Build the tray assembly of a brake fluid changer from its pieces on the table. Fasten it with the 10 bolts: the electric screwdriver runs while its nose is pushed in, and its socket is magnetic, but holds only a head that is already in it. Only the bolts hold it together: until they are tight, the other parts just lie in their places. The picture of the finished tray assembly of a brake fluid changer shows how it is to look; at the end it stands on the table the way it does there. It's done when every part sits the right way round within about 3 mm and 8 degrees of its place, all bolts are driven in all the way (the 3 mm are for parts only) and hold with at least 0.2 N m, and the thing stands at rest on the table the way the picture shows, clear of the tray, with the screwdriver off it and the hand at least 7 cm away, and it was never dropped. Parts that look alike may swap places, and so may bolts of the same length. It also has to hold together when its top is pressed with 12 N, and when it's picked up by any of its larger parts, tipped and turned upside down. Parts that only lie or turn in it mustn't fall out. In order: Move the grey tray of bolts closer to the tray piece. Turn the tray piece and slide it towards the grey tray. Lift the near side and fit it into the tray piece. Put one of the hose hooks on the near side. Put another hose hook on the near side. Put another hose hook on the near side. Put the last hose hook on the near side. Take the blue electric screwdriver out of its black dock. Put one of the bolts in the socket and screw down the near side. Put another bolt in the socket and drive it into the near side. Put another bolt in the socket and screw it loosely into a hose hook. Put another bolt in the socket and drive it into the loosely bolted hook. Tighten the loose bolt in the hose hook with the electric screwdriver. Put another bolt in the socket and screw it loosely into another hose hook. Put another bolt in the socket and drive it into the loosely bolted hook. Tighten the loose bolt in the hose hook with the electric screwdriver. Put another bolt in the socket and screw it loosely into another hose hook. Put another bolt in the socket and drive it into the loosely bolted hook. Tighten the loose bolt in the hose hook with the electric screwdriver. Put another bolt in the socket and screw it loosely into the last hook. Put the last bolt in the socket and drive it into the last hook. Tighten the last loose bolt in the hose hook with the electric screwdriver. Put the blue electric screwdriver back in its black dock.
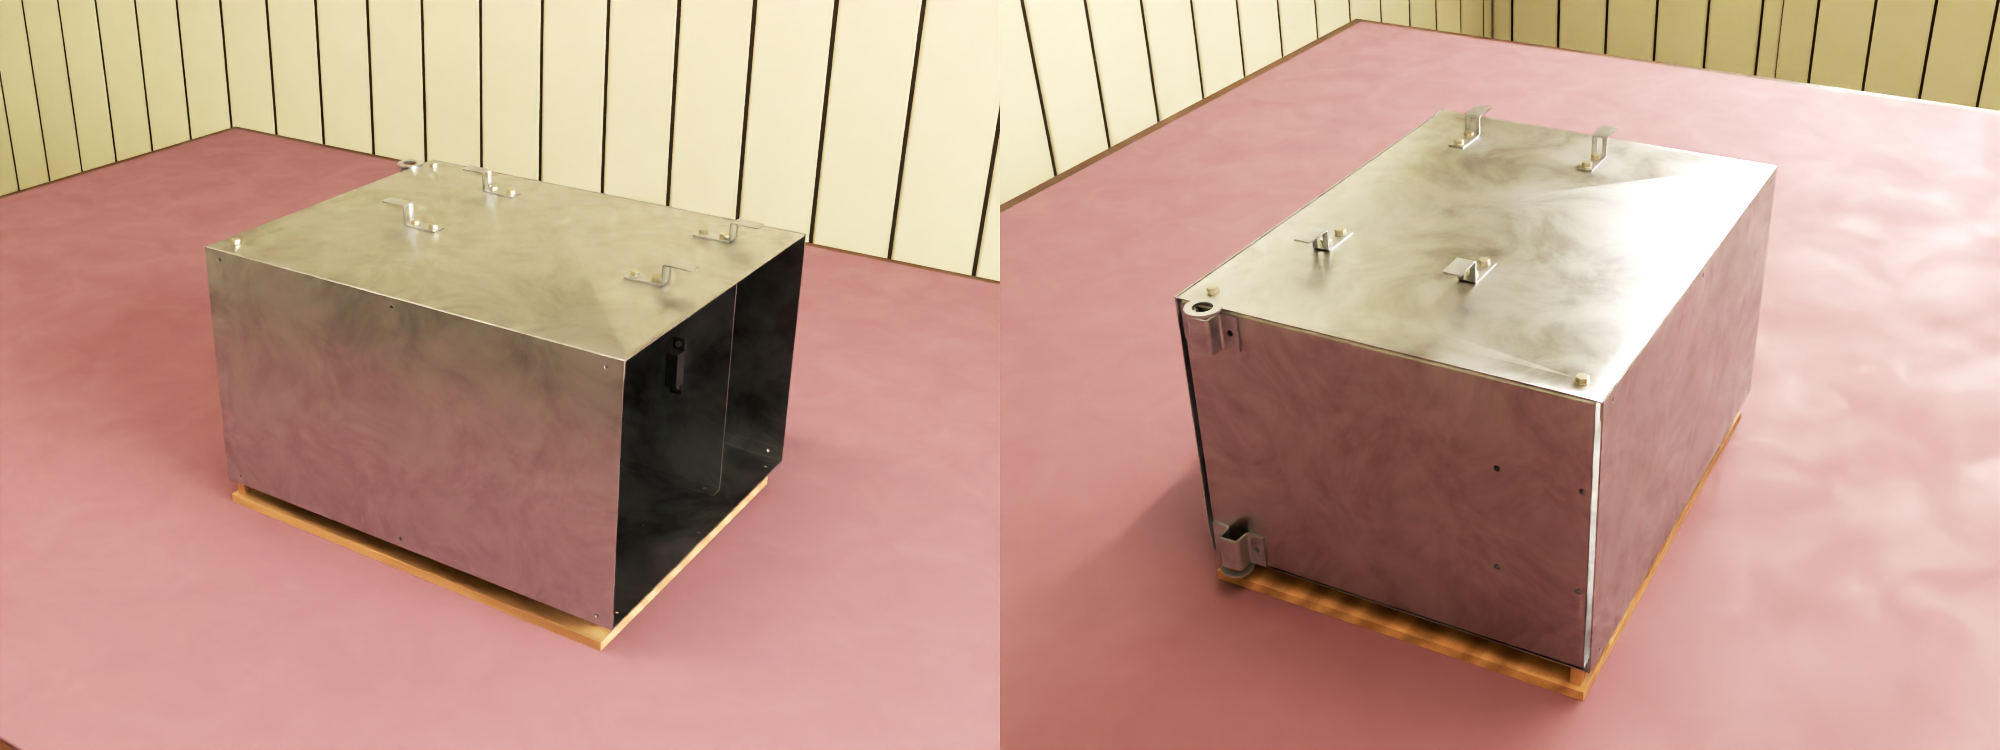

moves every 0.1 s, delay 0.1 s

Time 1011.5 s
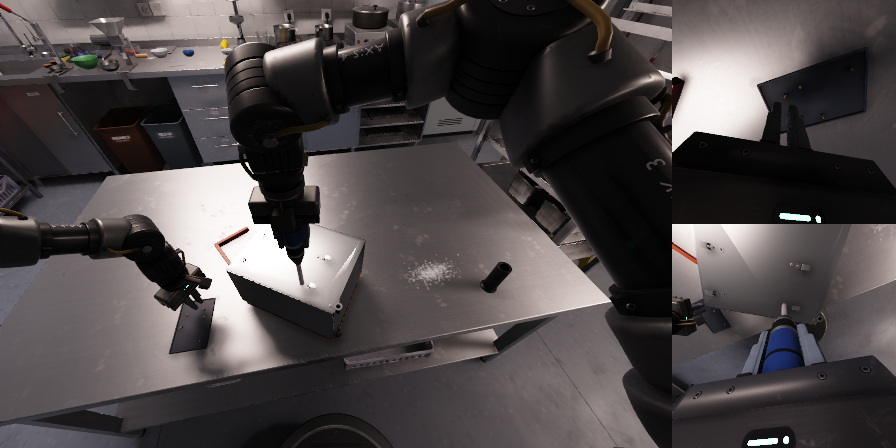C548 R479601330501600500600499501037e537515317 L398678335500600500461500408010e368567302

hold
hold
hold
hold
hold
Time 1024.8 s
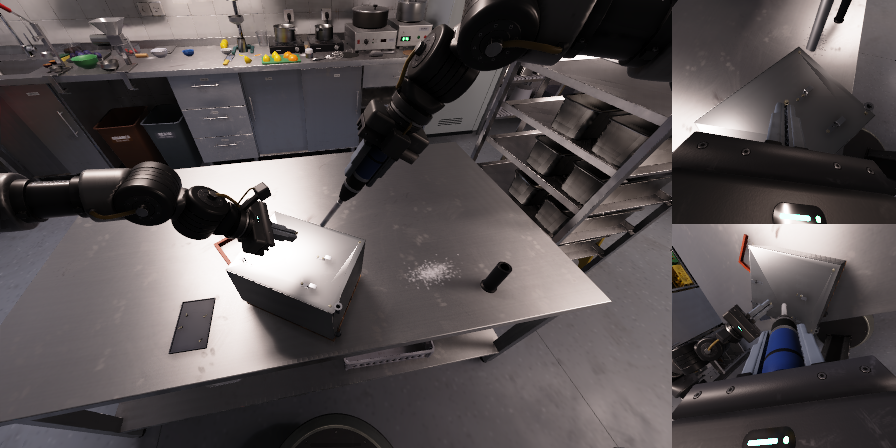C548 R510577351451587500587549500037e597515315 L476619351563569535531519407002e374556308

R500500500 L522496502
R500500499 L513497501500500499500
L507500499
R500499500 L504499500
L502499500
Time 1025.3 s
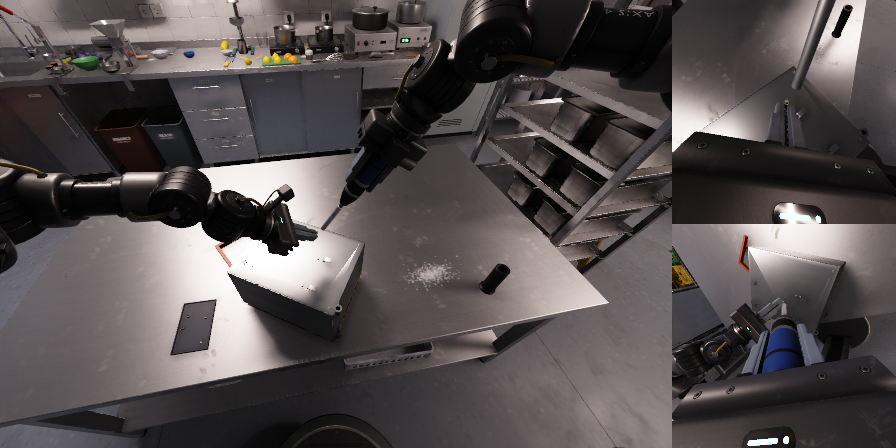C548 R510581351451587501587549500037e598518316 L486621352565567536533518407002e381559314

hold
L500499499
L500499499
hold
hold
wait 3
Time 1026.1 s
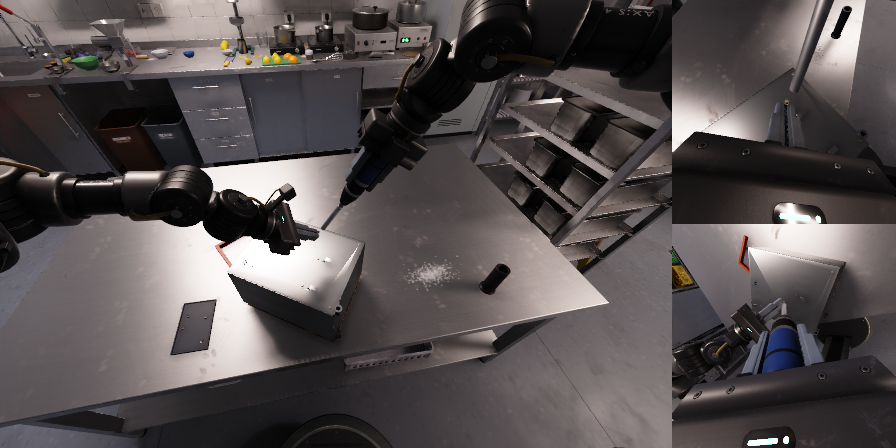C548 R510581351451587501587549500037e598518316 L487621352565567536532518407002e382559314

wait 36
R499500500
R498501501
R497503502
R496504502
R495506501
R495506500
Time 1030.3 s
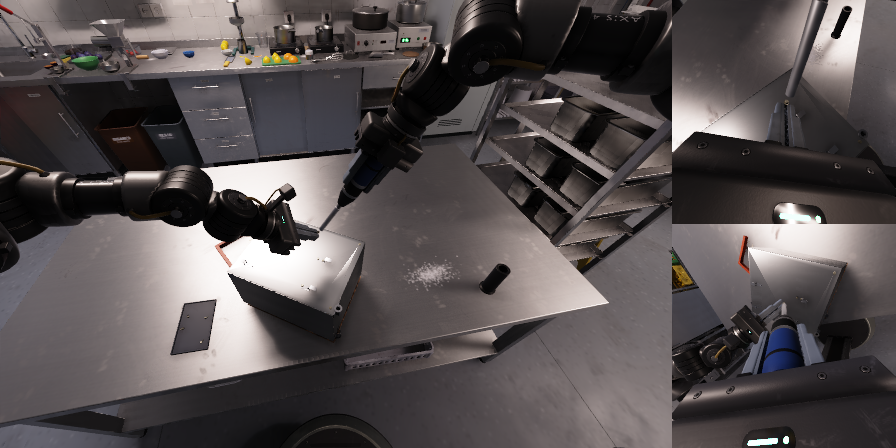C548 R508583352451587501587549500037e596519317 L487621352565567536532518407002e382559314

R496505500 L500499499
R497505500
R497505500
R497505499
R497505499
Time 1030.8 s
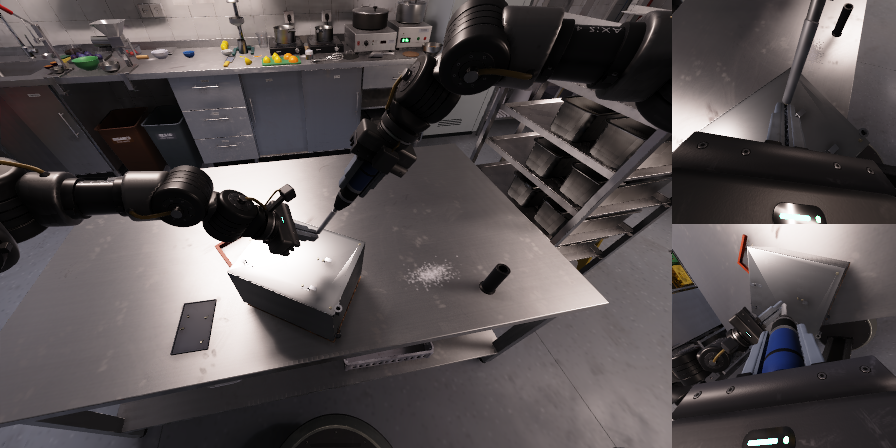C548 R507586352451587500587549500037e595521318 L486621352564568536532518407002e382559314

R497504499
R498503499
hold
hold
hold
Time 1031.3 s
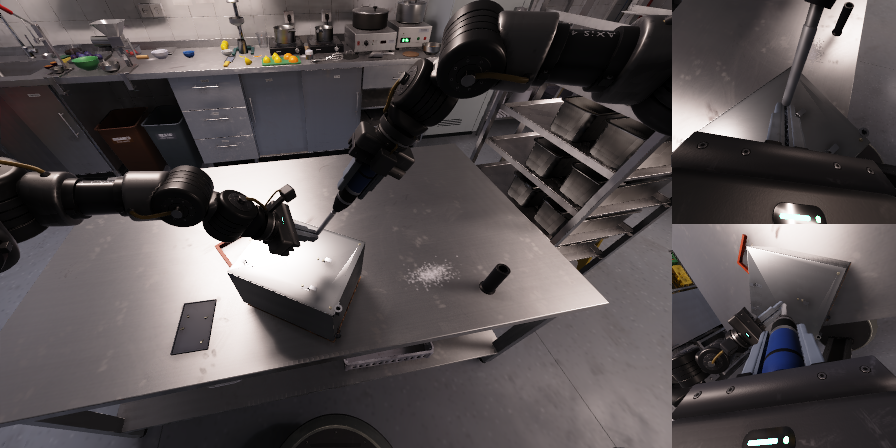C548 R506586352451587500587549500037e594521319 L486621352564568536532518407001e382559314

hold
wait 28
L502496500501500499514
R499500499 L502496500501500499511
R500500499
R500499498
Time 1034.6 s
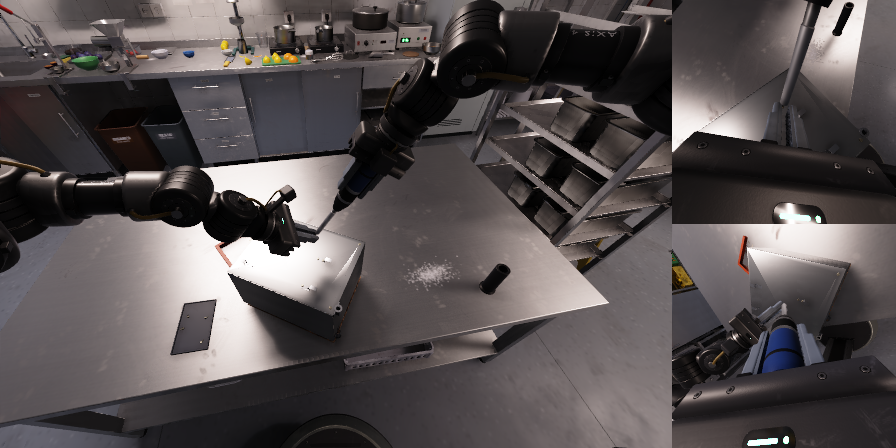C548 R506586352451587501587549500037e595521319 L486621352564568536533518407013e382559314

R500498499500499501500
R502496500
R502496500
hold
R501497499
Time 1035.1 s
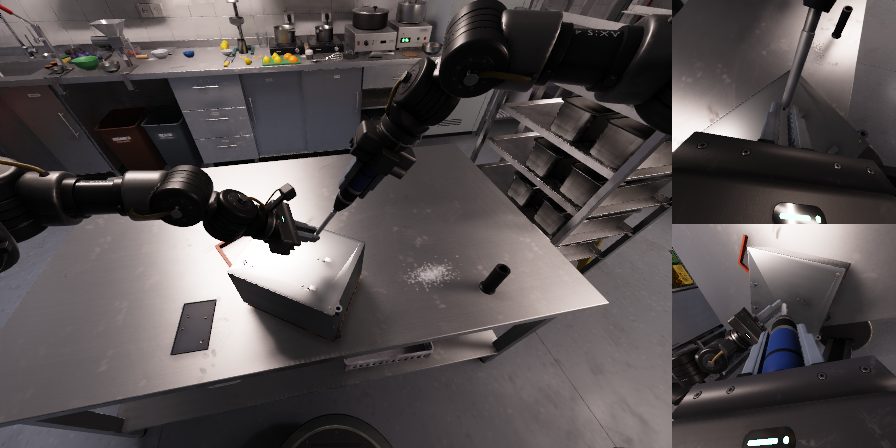C548 R507586352450587501587550500037e595521318 L487620352565567536533519407012e382559314

hold
R501497500 L499501499
R502495500 L497502499
R501492498 L492501499499499500500
R499489493500500499500 L484495497498498499500
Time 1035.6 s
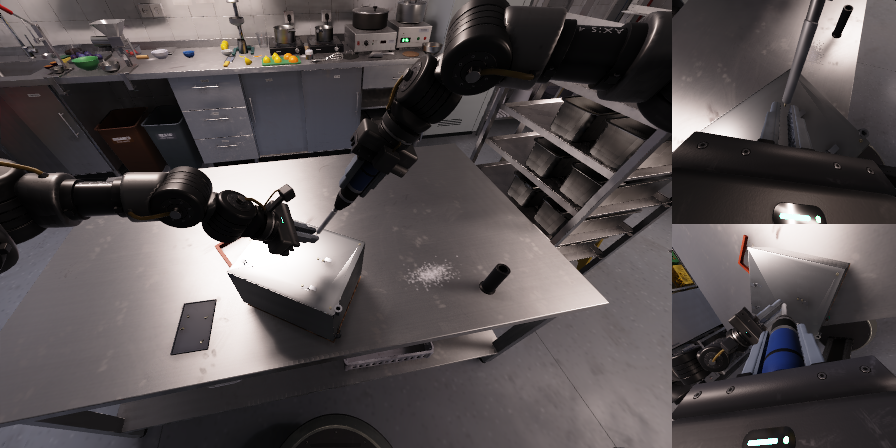C548 R507584352450587501587550500037e595520318 L485621352565567536533518407012e381559313

R492490486500500496500 L474489495494494498500
R483494478500500492500 L463486493487487496500
R474500473500500487500 L457488492479480494500
R469505471500500482500 L455494492473473492500
R468510470500500480500 L458501492471469491500e479490479
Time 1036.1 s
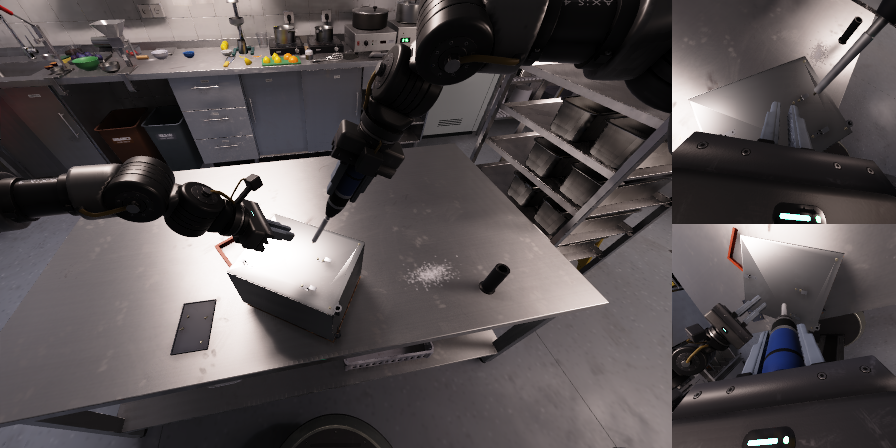C548 R498583342466594501594534500037e580512319 L468616349561572534557491418012e368554304

R469513470500500479500e423479495 L461506492470467491500
R472515473500500480500 L465508492471466492500
R475518475500500483500 L468510492471466493500e488497486
R479514480501500488500e448500491 L470507494473465493500
R487514486500500493500 L471510494473464493500e492496490
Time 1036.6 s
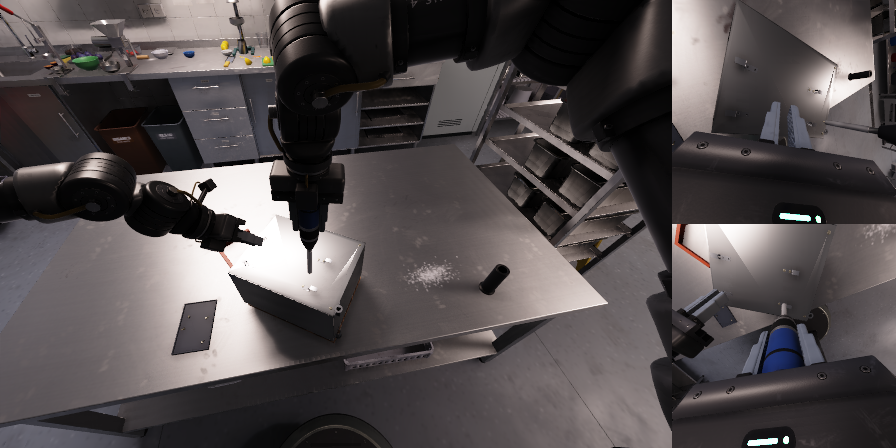C548 R484593329497600501600503500037e546508316 L450622346553580529585452478012e361554295

R493511492500500497500e483508496 L473512493474463494500
R497503497 L475509495475463495500e494496493
R500503497 L475514494476463495500
R500498499 L475510495477462495500
L474513493477460496500
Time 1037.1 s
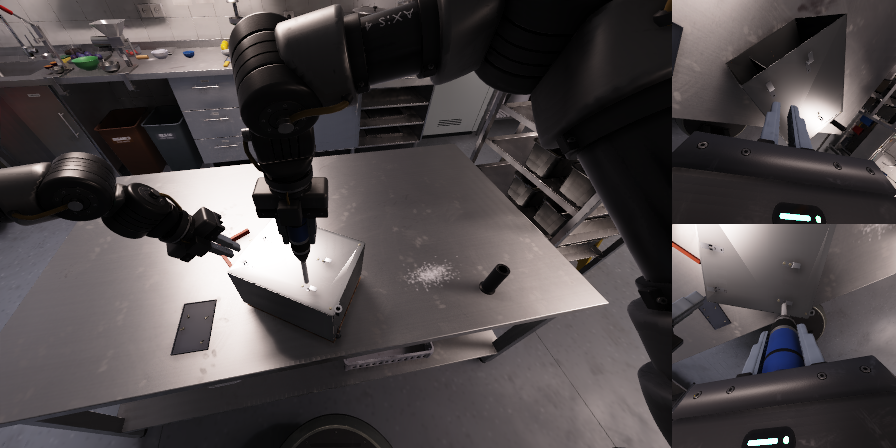C548 R482595327500600501600500500037e541508315 L437626343544586525573449547012e358553291

L474513494478459496500
L475514494479458497500e497500496
L476514494479458497500
L477514494480458498500
L477516494482458498500
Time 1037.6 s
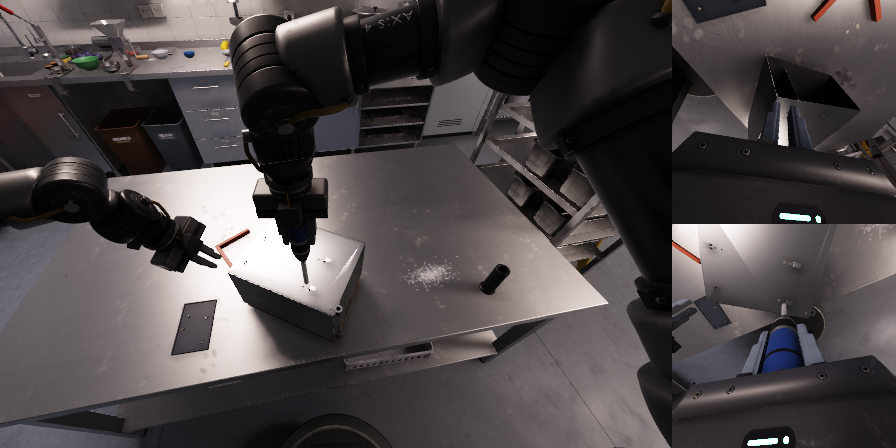C548 R482595327500600501600500500037e541509315 L425633340534592519515475596012e356554289

L476516494483458499500
L476517494484457499500
L476517495485457500500e500503499
Re498500498 L477518495486457501500
Re498502497 L477518495487457501500
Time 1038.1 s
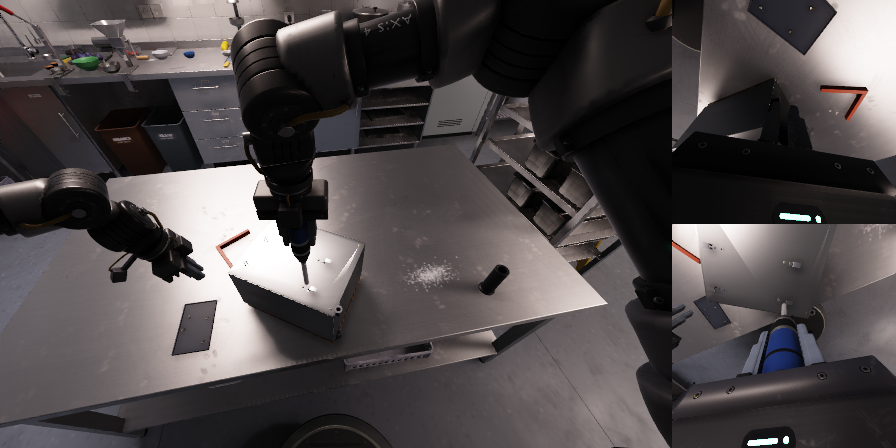C548 R482598327500600501600500500037e541510316 L412645337522597512438504579012e355559288

Re499505495 L478521494488457501500
Re500503495 L478521495489456502500
Re499503495 L478523494490456503500
Re499503495 L478525494491455503500
Re499503495 L478528494492455504500
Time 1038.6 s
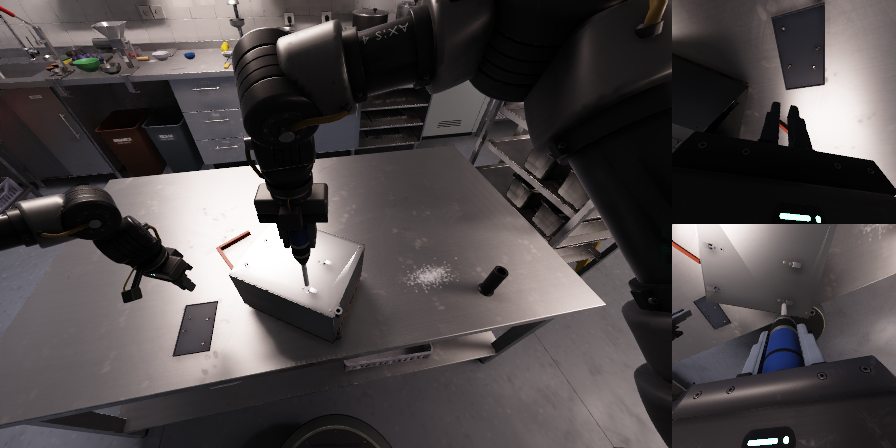C548 R482598327500600501600500500037e541510316 L400656335512599506401511512012e356564288

Re499503495 L478532494493456504500
Re499503495 L479536494494457505500
Re499503495 L481539496496462505500
Re499503495 L485539496497471504500
Re499503495 L489535497498481503500
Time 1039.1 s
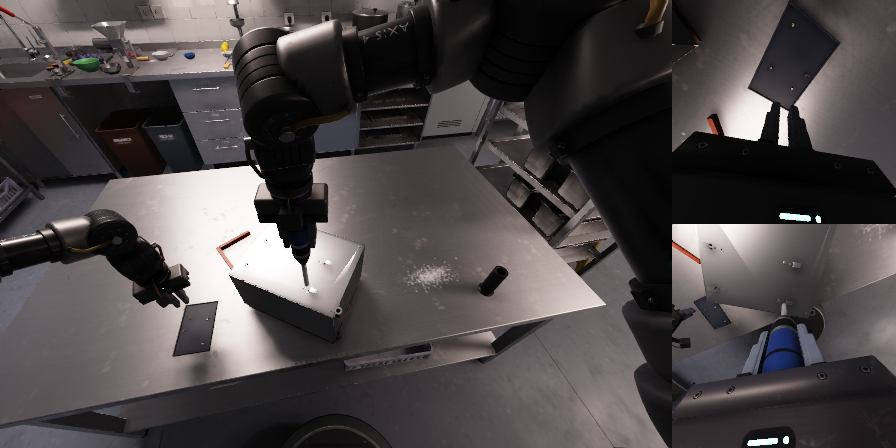C548 R482598327500600501600500500037e541510316 L390675332502600500416502446012e359574289

Re499503495 L493526498499491501500
Re499503495 L497516499
Re499503495 L499509500501500500500
Re499503495 L500505499
Re499503495 L500502500
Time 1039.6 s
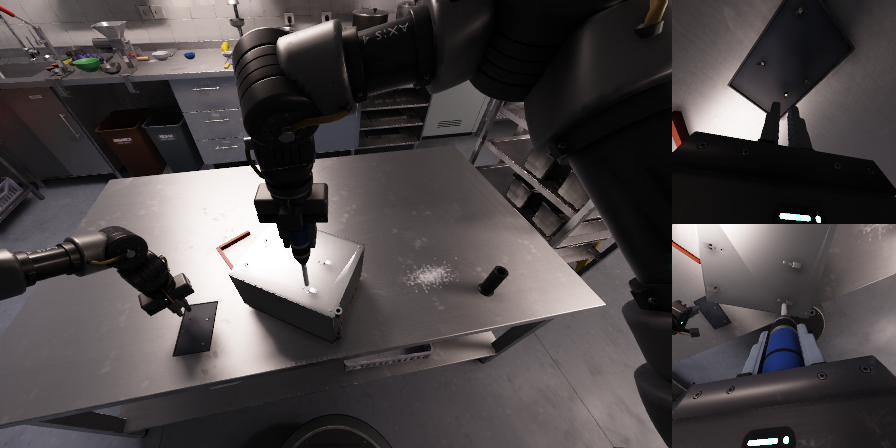C548 R482598327500600501600500500037e541510316 L388683332501600500421500439012e361578290

Re499503495
Re499503495
Re499503495
Re499503495
Re499503495
Re499503495
Re499503495
Re499503495
Re499503495
Re499503495
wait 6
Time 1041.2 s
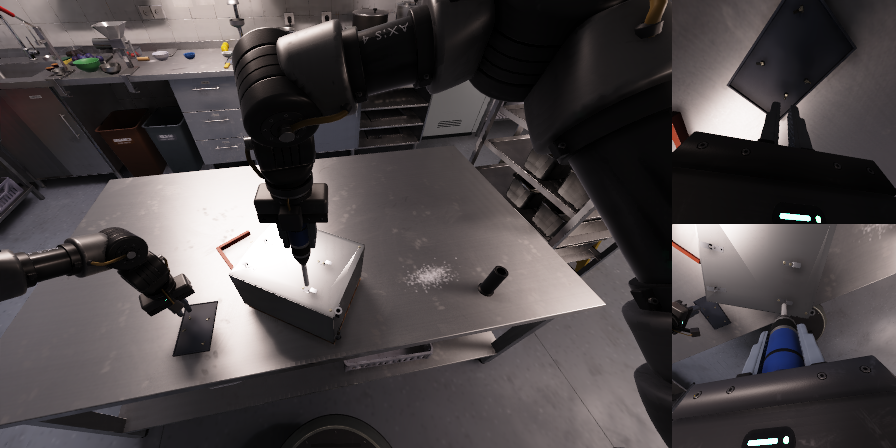C548 R482598327500600501600500500037e541510316 L388683332501600500421500439012e361579290

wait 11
R500499500
R500501500
R500504501
R501509501
R501511501
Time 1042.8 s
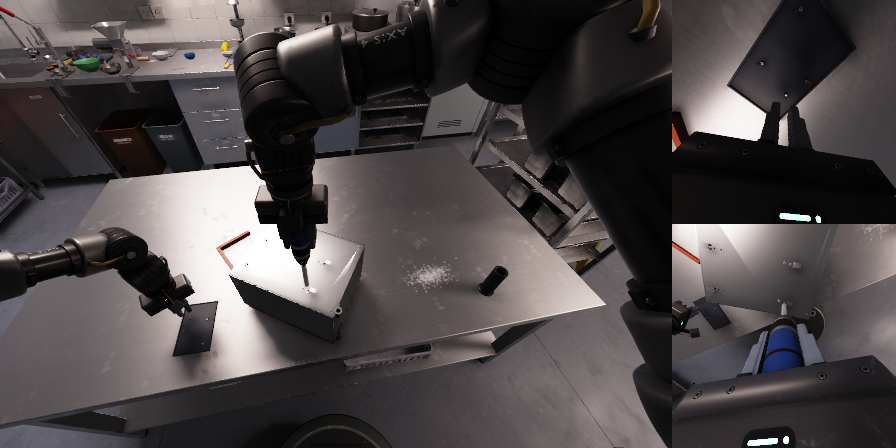C548 R482600327500600501600500500037e541512317 L388683332501600500421500439012e361579290

R501511501
R501509501
R500506500
R500504499
R500502499
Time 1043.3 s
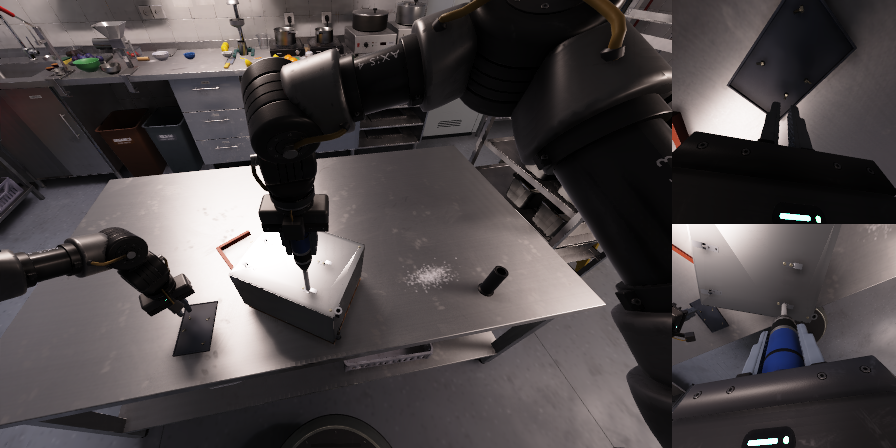C548 R482605328500600501600500500037e540515318 L388683332501600500421500439012e361579290

hold
hold
R501499500
hold
hold
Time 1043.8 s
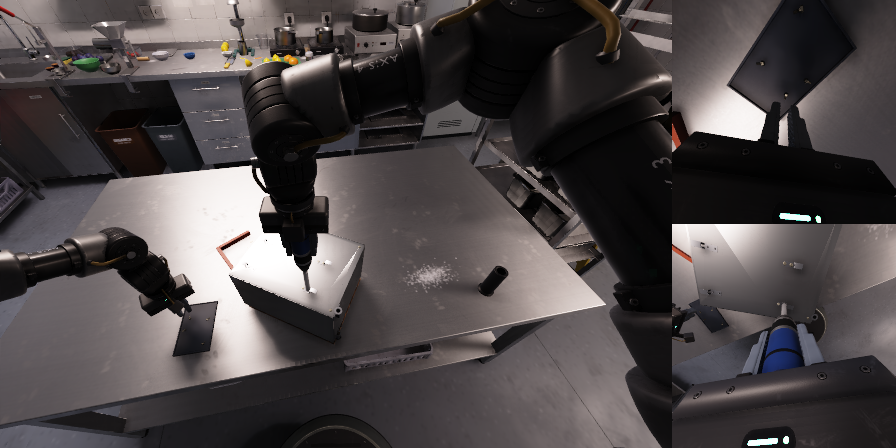C548 R482606328500600501600500500037e540515318 L388683332501600500421500439012e361579290

hold
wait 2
R500499499
R500499500
hold
R499499500
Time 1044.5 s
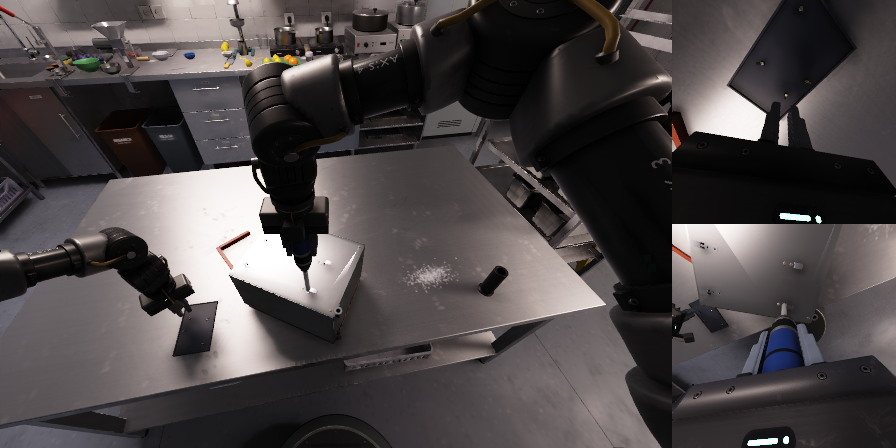C548 R482606328500600501600500500037e540516319 L388683332501600500421500439012e361579290

hold
R500500499
R501499498500500500500
hold
R501499499
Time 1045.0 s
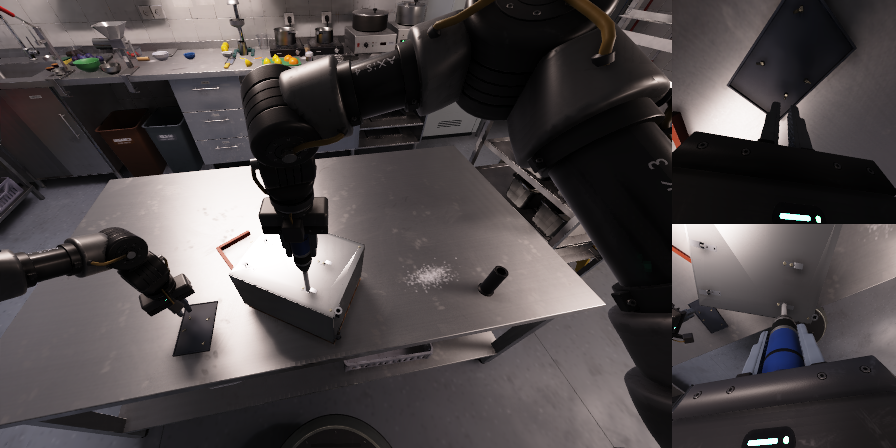C548 R482606328500600501600500500037e540516318 L388683332501600500421500439012e361579290

R502499500
R501499501
hold
R500500501
R500500500
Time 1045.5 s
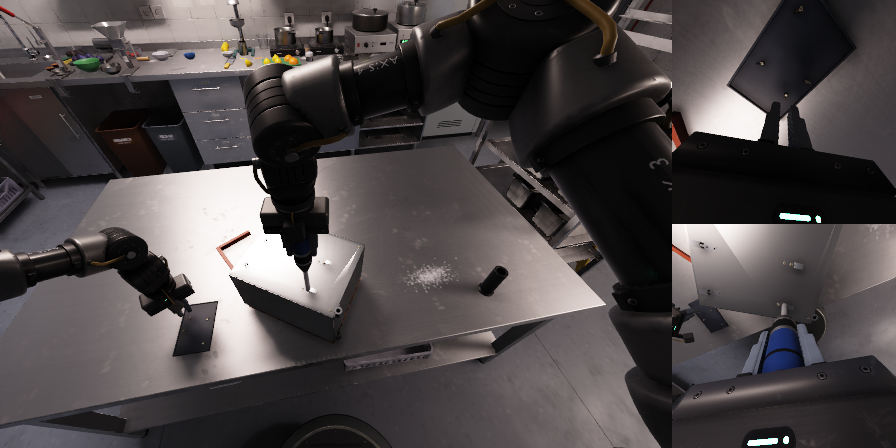C548 R482606328500600500600500500037e540516319 L388683332501600500421500439012e361579290

R500500499
hold
hold
hold
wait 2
Re503522510
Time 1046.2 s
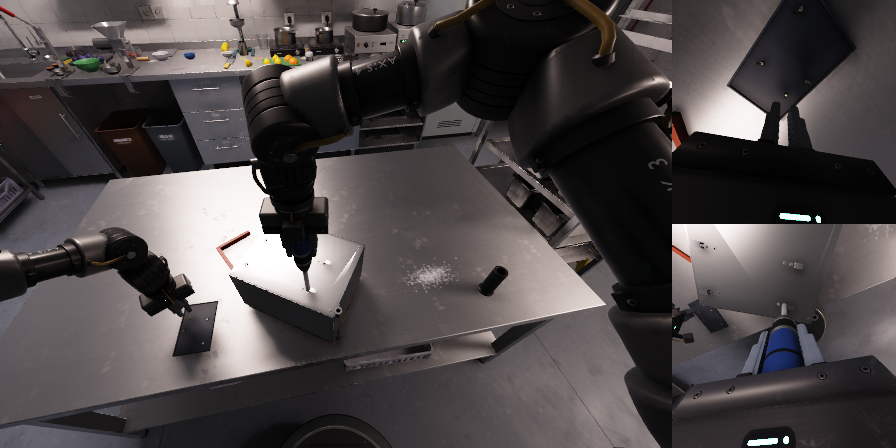C548 R482606328500600501600500500037e540516319 L388683332501600500421500439012e361579290

hold
R501501500
R501502500
hold
R500502499
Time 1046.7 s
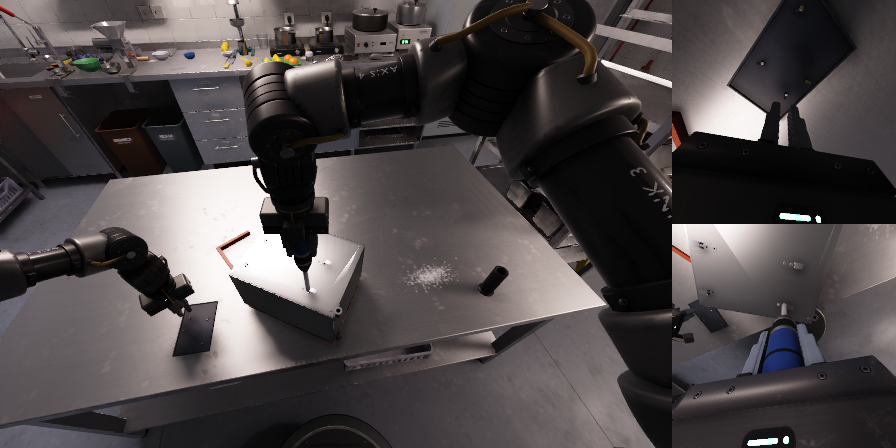C548 R482606328500600501600500500037e541522321 L388683332501600500421500439012e361578290

R500503500
R500503500
hold
L500500500
R500503500
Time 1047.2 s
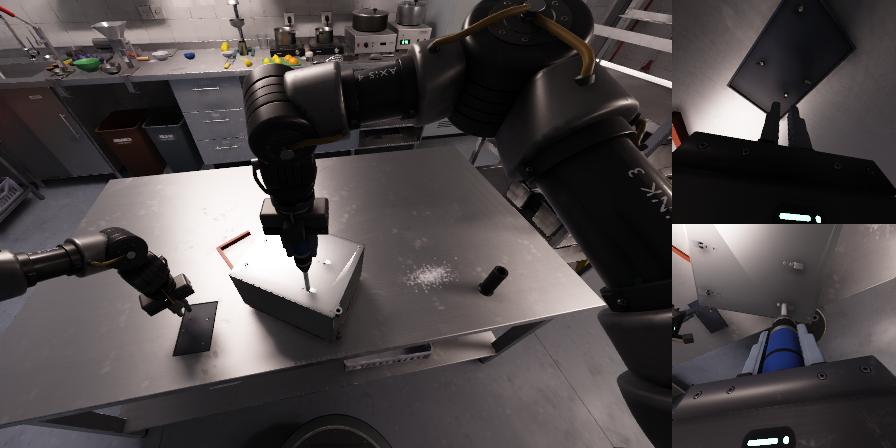C548 R482607328500600501600500500037e541522322 L388683332501600500421500439012e361579290

hold
hold
hold
hold
R501503499
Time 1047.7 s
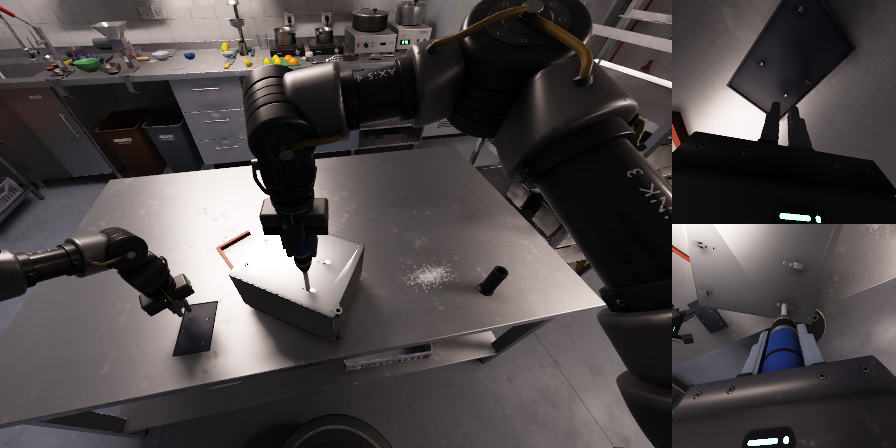C548 R482607328500600501600500500037e541522322 L388683332501600500421500439012e361579290

hold
R500503500
hold
hold
hold
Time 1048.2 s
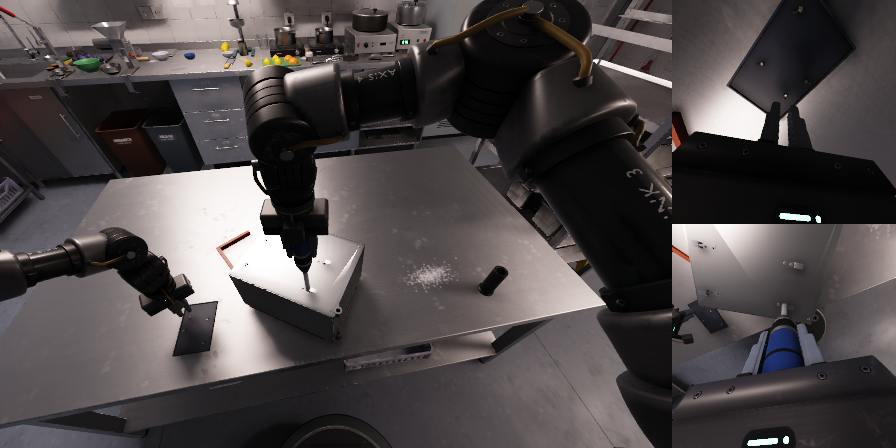C548 R482607328500600501600500500037e541522322 L388683332501600500421500439012e361579290

hold
R501503500
hold
hold
R500503500
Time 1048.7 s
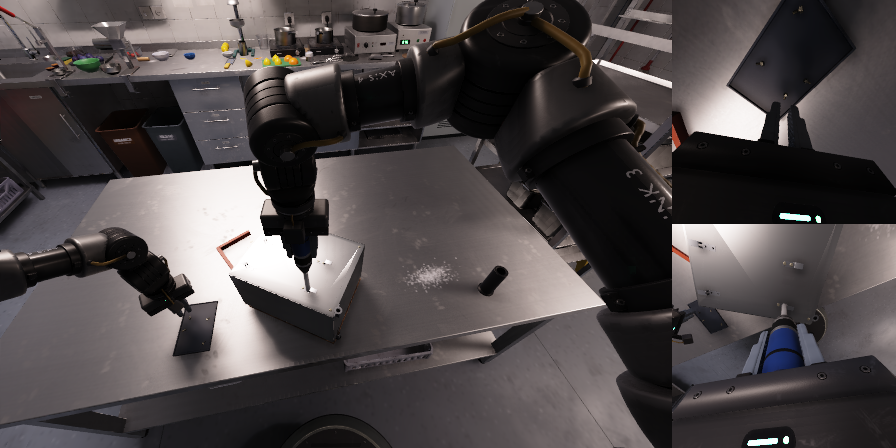C548 R482607328500600501600500500037e541522322 L388683332501600500421500439012e361579290

hold
hold
hold
hold
hold
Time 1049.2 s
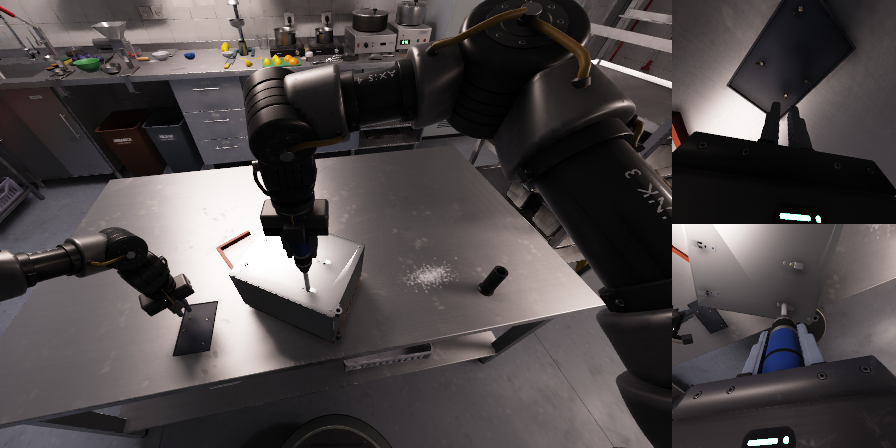C548 R482607328500600501600500500037e541522322 L388683332501600500421500439012e361579290

R500503500
hold
hold
hold
R501503500
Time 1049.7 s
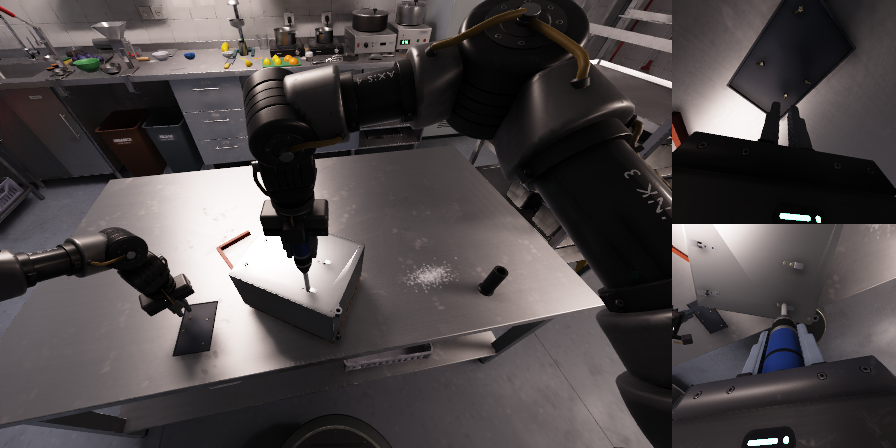C548 R482608328500600501600500500037e541522322 L388683332501600500421500439012e361579290

hold
hold
hold
R500503499
hold
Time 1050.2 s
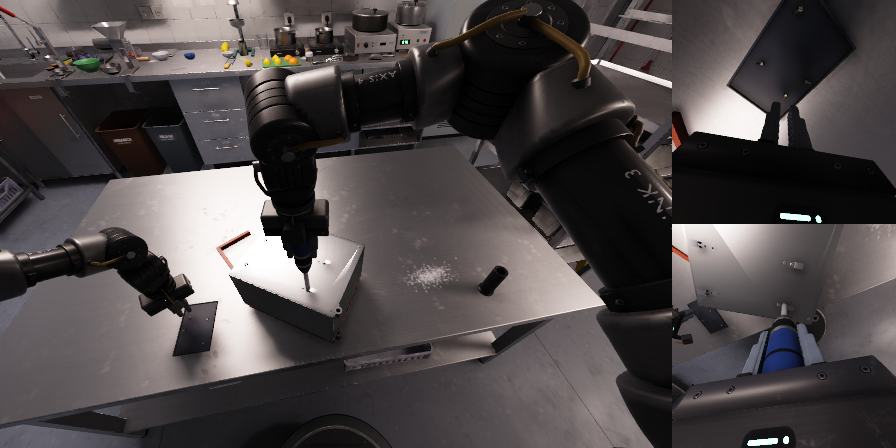C548 R482608328500600501600500500037e541523322 L388683332501600500421500439012e361579290

hold
hold
hold
hold
R500501500
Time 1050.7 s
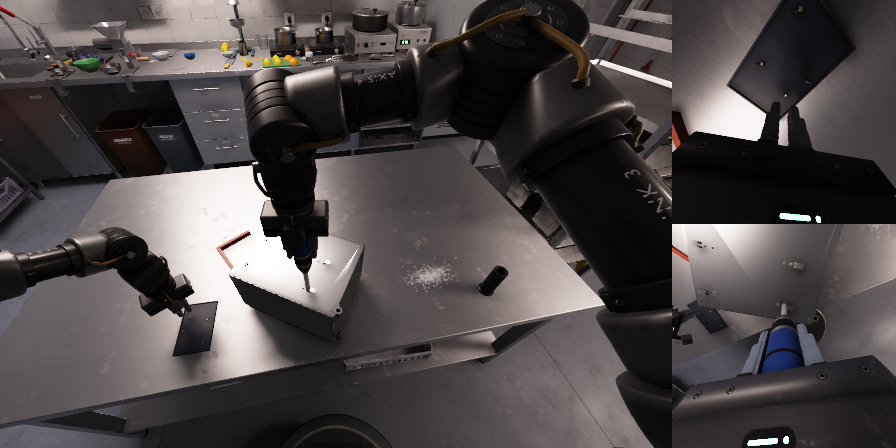C548 R482608328500600501600500500037e541523322 L388683332501600500421500439012e361579290

R500498500
R500494500e498490496
R498491500
R496488501e494484492
R492490502
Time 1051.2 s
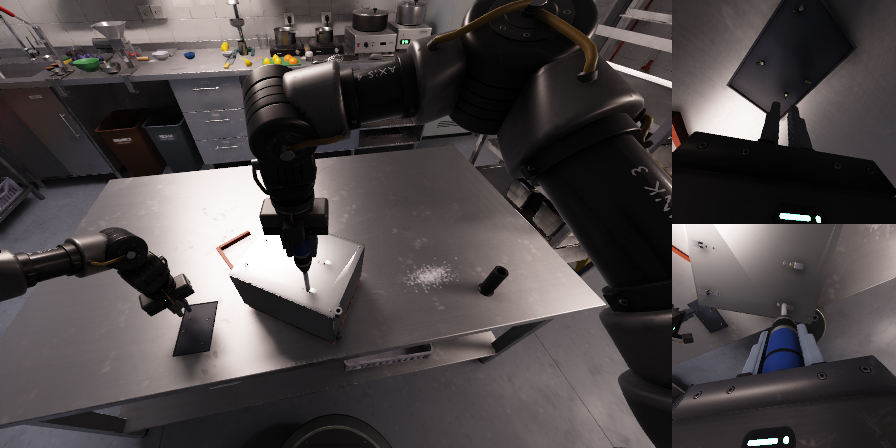C548 R482606328501600500600499500037e540519319 L388684332501600500421500439012e361579290

R491496503e490491493
R493502502e491494494
R497504502
R500505500
R501503499
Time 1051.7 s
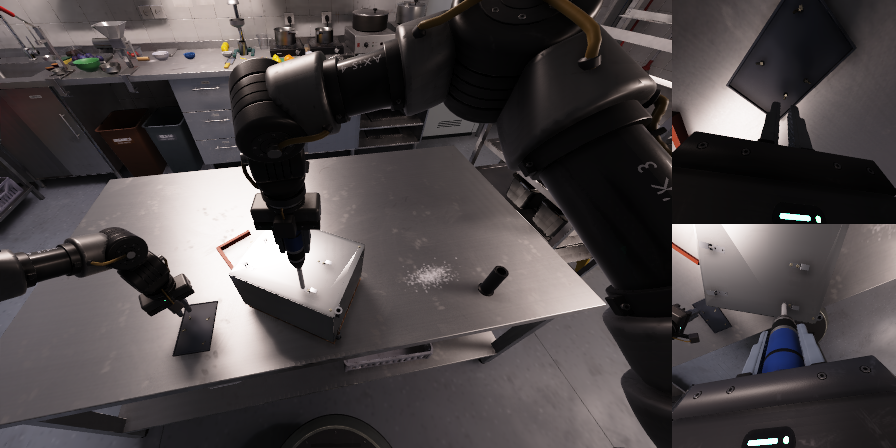C548 R479605329501600501600499500037e537516318 L388683332501600500421500439012e361578290

R501502499
R501503500
R501504500
hold
R501503500
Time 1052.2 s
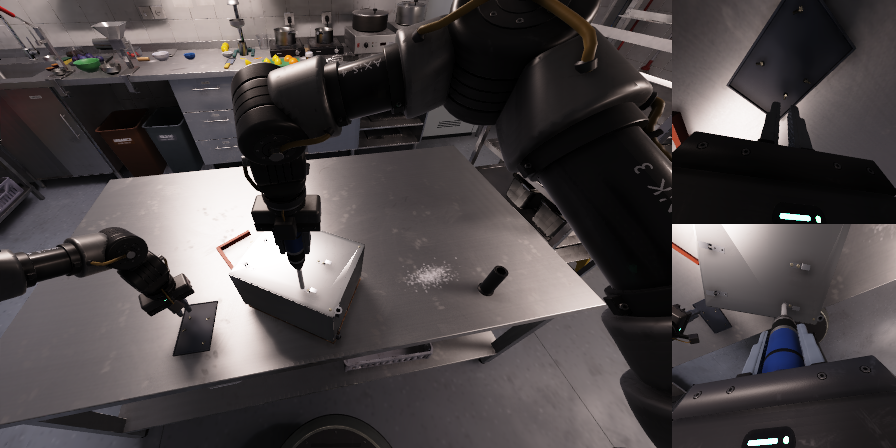C548 R479606329500600501600500500037e537517318 L388683332501600500421500439012e361578290

R501503500
R500503500
R500503499
hold
R500503500
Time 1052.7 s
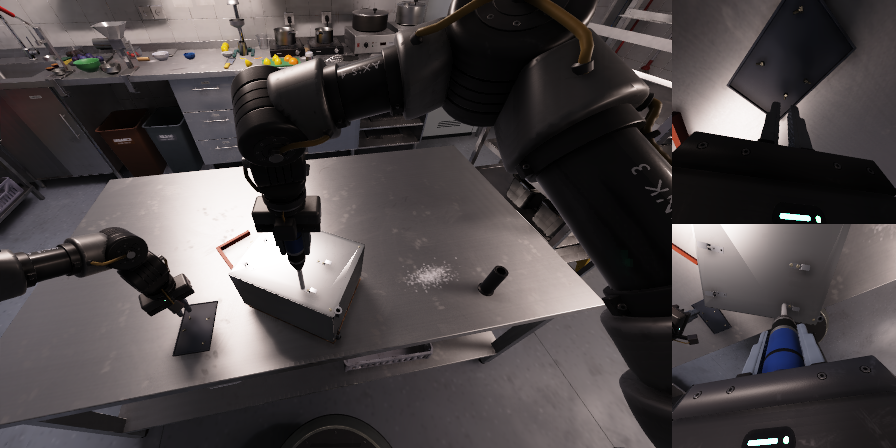C548 R479607329500600501600500500037e536517318 L388683332501600500421500439012e361578290

R500503500
hold
R501504499
hold
hold
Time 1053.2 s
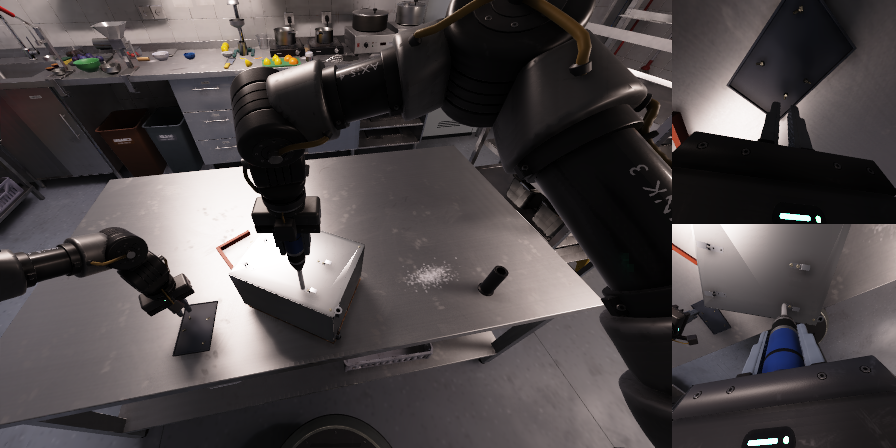C548 R479607329500600501600500500037e537518319 L388683332501600500421500439012e361578290

R500503500
R500504500
hold
hold
hold
